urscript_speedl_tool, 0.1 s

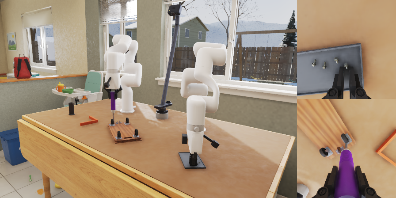R -233 282 1380, -1 100 -1, -97 -1 25, 31. L 214 472 876, 0 100 0, -9 0 -100, 9. Camera 500, 0 21 98, 100 -2 0

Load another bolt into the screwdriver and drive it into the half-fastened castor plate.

speedl(in_tool([0.000, 0.000, 0.000, 0.00, 0.00, 0.00]), a=5) # right
rq_move(255) # right
speedl(in_tool([-0.001, -0.003, 0.007, 0.00, 0.00, 0.00]), a=5) # left
rq_move(228) # left
